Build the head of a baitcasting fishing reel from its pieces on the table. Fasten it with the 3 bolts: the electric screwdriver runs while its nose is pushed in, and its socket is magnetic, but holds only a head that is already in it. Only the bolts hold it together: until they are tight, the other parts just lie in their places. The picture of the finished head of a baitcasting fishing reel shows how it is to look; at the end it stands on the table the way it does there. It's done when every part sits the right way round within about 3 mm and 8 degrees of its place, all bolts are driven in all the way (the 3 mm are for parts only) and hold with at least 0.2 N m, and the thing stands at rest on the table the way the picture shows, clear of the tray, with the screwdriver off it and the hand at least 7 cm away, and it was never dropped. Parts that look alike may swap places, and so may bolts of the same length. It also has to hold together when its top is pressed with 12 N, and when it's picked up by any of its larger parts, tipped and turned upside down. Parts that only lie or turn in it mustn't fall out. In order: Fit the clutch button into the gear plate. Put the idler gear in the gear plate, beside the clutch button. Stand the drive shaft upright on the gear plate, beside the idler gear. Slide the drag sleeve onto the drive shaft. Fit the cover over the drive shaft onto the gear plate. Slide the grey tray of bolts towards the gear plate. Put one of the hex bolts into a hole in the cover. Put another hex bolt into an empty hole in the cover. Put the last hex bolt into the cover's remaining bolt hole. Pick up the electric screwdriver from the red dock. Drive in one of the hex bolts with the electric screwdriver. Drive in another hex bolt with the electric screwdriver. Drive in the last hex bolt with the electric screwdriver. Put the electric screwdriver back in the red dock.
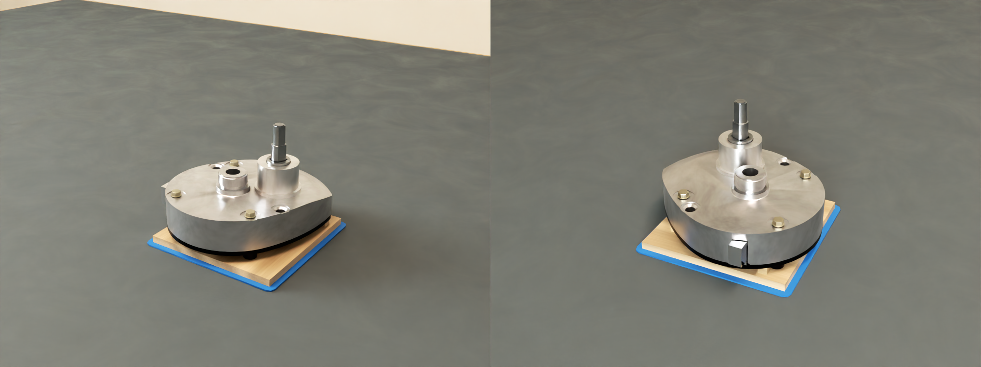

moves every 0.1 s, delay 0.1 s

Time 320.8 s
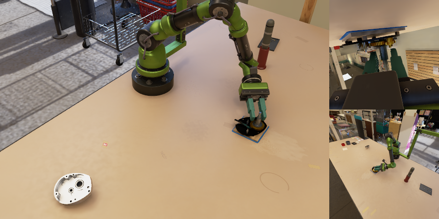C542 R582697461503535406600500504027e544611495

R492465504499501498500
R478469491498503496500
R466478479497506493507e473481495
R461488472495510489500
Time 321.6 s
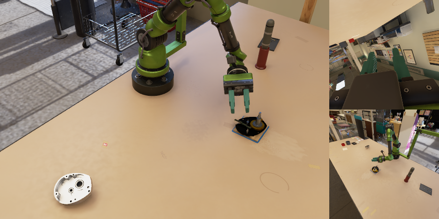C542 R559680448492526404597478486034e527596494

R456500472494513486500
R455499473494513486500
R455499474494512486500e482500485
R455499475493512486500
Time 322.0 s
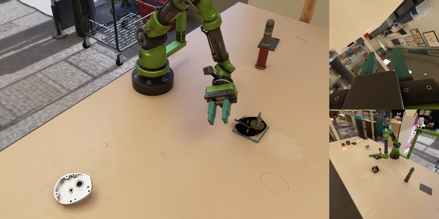C542 R539680435478521405585456471034e521597488

R454499477494513486500
R453499479494513486500
R452499480494513486500e477500489
R451499482494513486500
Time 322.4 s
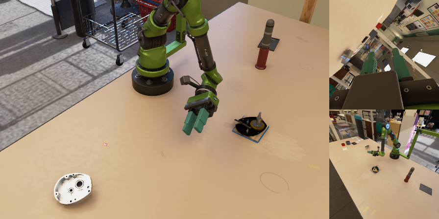C542 R519679425464518408567436462034e512596482

R451500485494513486500
R450501487494513486500
R449503489493513486500e473500493
R449505490493512486500
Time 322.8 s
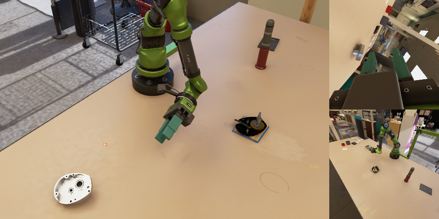C542 R497679418451519415543420457034e501596479

R450508492494512486500
R450511494494513486500e483502496
R451514495494513486500e491503496
R452516495494512486500e495504495
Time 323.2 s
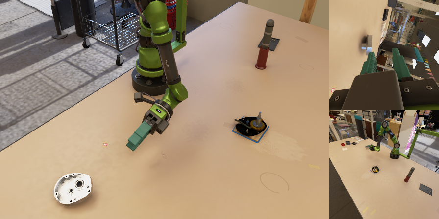C542 R474683414439523424516410460034e491597477

R453517496495511487500e497506493
R456517495496510489500e498508491
R462517495497507492500e497510489
R469516494498504496500e497512487
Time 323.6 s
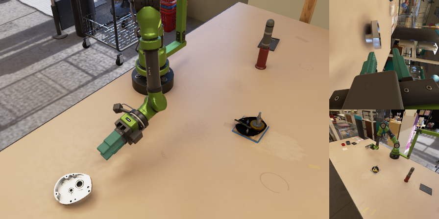C542 R453690412432529433492406467034e489599474

R477515492
R485513491500500499500e497512489
R492509494
R498504497500500500500
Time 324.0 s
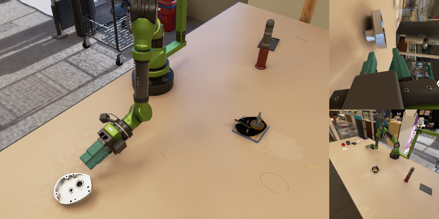C542 R442697408431531435487406469034e487605468

hold
hold
hold
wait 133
R498501499
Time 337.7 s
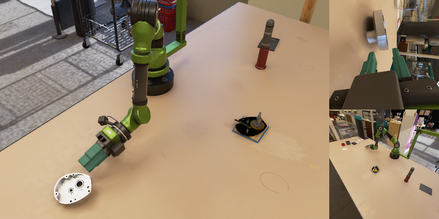C542 R442698408431531435487406469034e487606467

R493503495
R489505492499500500500e499508494
R489506490e503509493
R490505490e504508494
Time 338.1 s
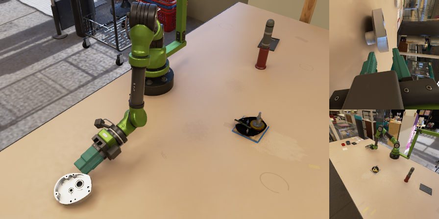C542 R439700405431530435487406470034e487608466

R491503492
R495503495
R497501498
hold
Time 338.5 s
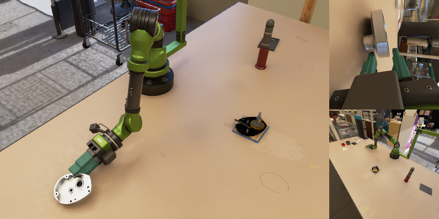C542 R435701402431530435487405470034e487611464

hold
R500500500500500500466
hold
hold
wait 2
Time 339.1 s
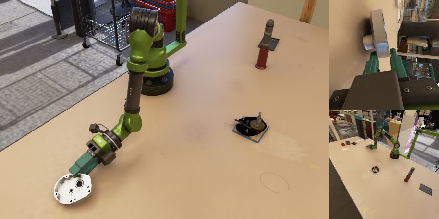C542 R435701402431530435487405470021e487611464

hold
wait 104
R500497500
R501488500
R502477500
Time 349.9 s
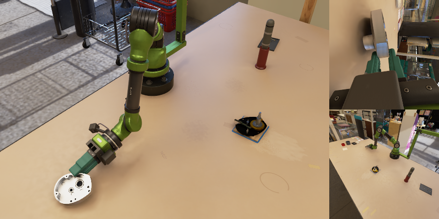C542 R435700402431531435486406469021e487610464

R506469500500501500500
R514468502504503499500
R528476505512505498500
R539486507518506498500
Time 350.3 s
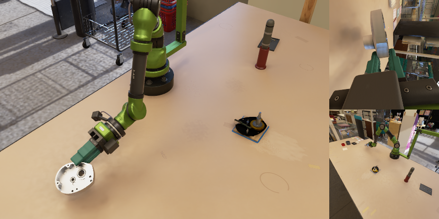C542 R440688403429535439484408465021e489601472

R545493508521507498500
R546496509522507499500
R547497510523506501500
R546497510524505502500e514506495
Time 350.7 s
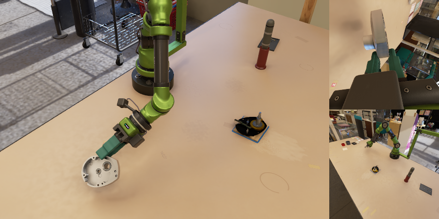C542 R459685407425553461478424439021e498595479

R545498510525505503500
R545497510525504505500
R546496510525502506500
R545495510525501507500
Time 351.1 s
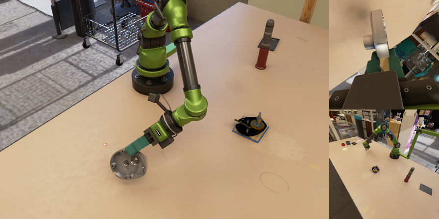C542 R479683411420558488476451416021e505599476

R544495510525501508500
R543496510524500509500
R541497509523498509500
R538500507520497508500
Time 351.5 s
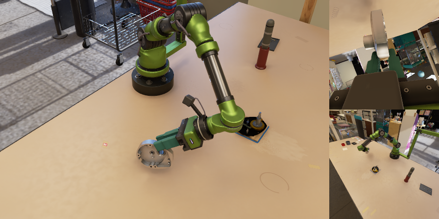C542 R498681416413549509480482404021e519610471

R533506505514498506500
R525511504508498504500
R513515502
R503514501501500500500
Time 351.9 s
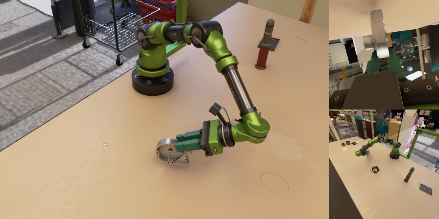C542 R511684418409540515484499401021e531623470

R499508500
hold
hold
hold
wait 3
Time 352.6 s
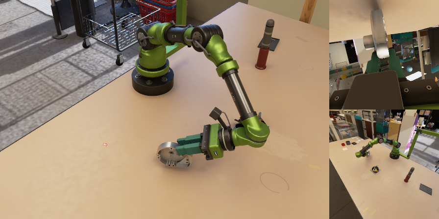C542 R511687418410540515483499401021e532626469

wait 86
R501500500
R501502500
R501504500
R500504500
R500503500
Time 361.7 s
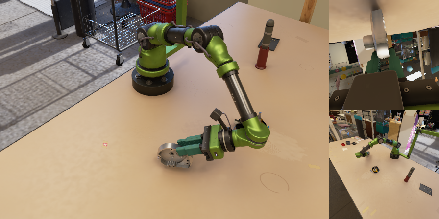C542 R512689418410540515483499401021e532626469

R500502500
R500501500
R500501500
R500501500
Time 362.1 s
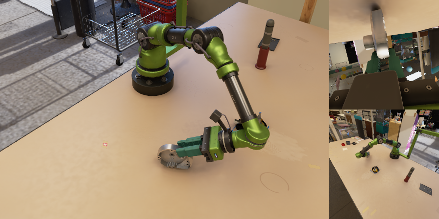C542 R512690418410540515483500401021e532627468

R500501499
R500501499
R500500500
hold
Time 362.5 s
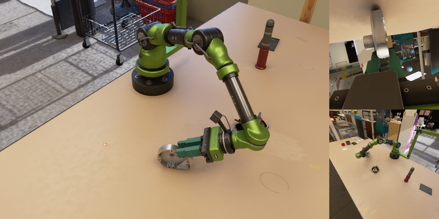C542 R512690418410540516483500401021e532628468

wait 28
R500500500500500500514
R500500500500500500504
hold
hold
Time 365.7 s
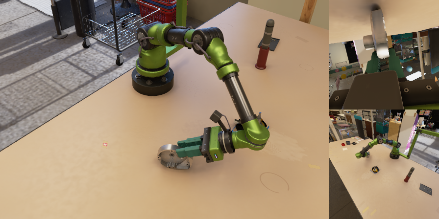C542 R512690418410540515483500401024e532628468

hold
hold
hold
hold
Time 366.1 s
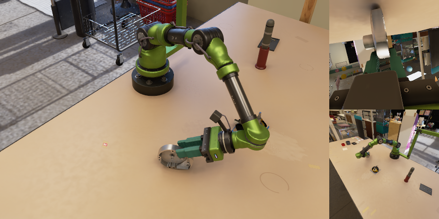C542 R512690418410540515483500401025e532628468

hold
hold
hold
hold
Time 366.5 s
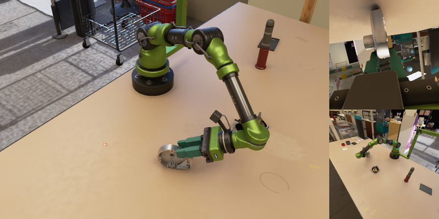C542 R512690418410540515483500401025e532628468

hold
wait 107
R500500500500500500515
hold
hold
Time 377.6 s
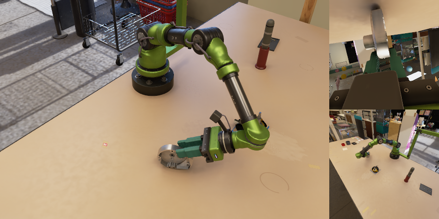C542 R512690418410540515483500401025e532628468

hold
R500500499500500500516
R505496499
R512490498
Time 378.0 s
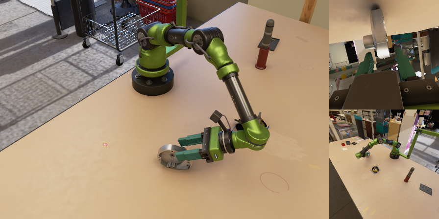C542 R512690418410540515483500401054e532628468

R515483500502494500500
R513478503506487501500
R509476507510480502500
R503478509512474503500
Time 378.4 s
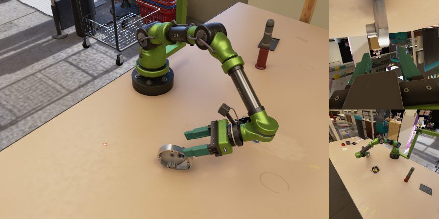C542 R517683418408539508493504400056e535624472

R500480512513471505500
R500482514513471506500
R500490515512471508500e487467526
R500499517511470509500
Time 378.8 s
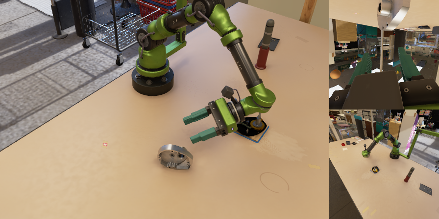C542 R518674423409534476533524409056e532606485

R501508516510470510500
R501515514509470511500
R501519511508470512500
R503521509507470513500
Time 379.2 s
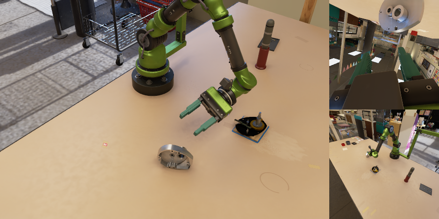C542 R518677430424528441565544437056e529598494

R503521507505472513500e506504501
R503521505504474512500
R502520502502477510500
R501521500501481508500
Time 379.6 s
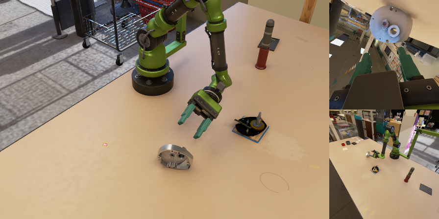C542 R520686433451521415574562473056e531599495

R499518496501488505500
R497514492
R497509493
R499504497500500500500
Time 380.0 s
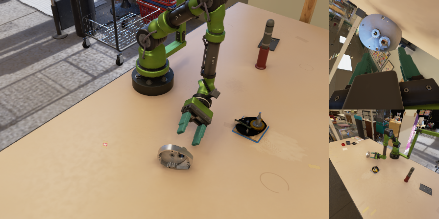C542 R520694431467519408573568488056e537605492

hold
hold
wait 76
R499500499500500500484
R496501493500500501500
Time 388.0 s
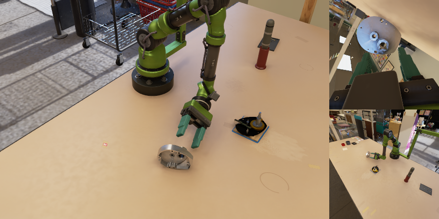C542 R519695431467519408573568488056e538606491

R493503486
R493504484500500501500
R494504485
R495503487
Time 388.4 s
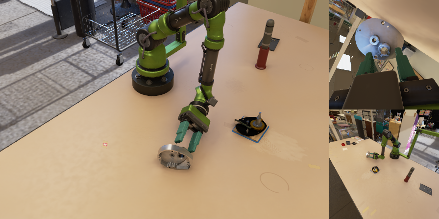C542 R517696425466519408571569488040e537608488

R497502490
hold
hold
R500500500500500500460
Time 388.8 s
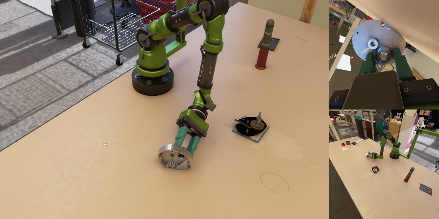C542 R515697421467519408572569488040e537609486

hold
hold
hold
hold
hold
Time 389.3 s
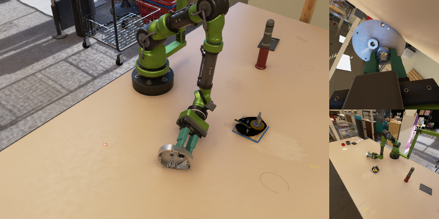C542 R515697421467519408572569488027e537609486

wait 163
R500495500
R499485500
R499474503499502498500e483477511
R501466508496504492500
R502465511492508485500
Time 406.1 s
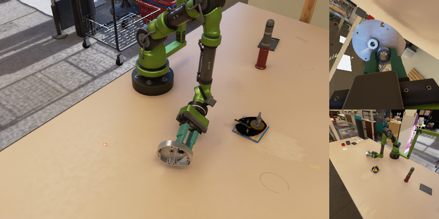C542 R515691422466519408572568487027e532603489

R502471514488512477500
R502478515484514472500
R503482515483515471500
R503483515483515471500
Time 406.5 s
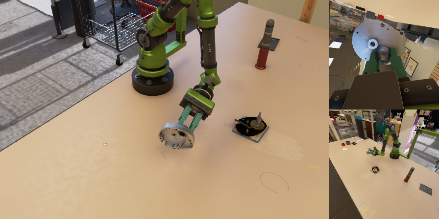C542 R516678428457517411586537465027e525594496

R502485515483515471500
R502486515482515471500
R503486515482515472500
R504486516482515472500
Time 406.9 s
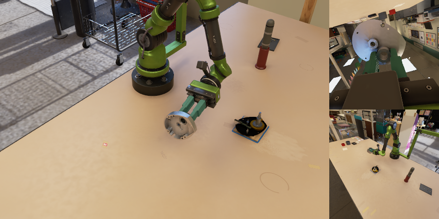C542 R517671435444517419580486442027e523591500

R504487517482515472500e491494505
R505489517481516473500
R506490517481516474500
R508490517481516474500
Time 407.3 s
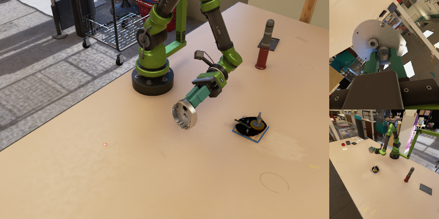C542 R519666442434522428549440437027e519588503

R509492518481517474500
R510496518480518475500
R512499517480518475500
R514501517481519476500
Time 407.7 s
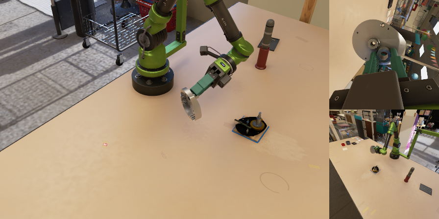C542 R523663450427530439503412453027e518587506

R515501516481520476500
R517501514480520477500
R519501512481521478500
R520502510481521478500
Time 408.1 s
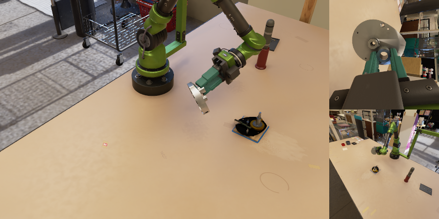C542 R530663457424542451460410486027e519587506

R520502509481522478500
R521502507482523479500e503504493
R522502505483524480500
R522503504483525480500
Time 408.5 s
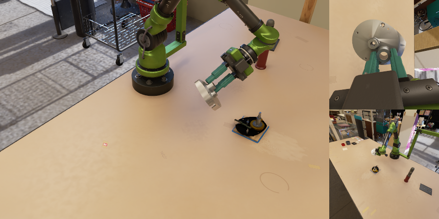C542 R539664461425555463434430528027e521589504

R523504503483525481500
R523504501485526482500
R522504500486527482500
R522505500486528483500
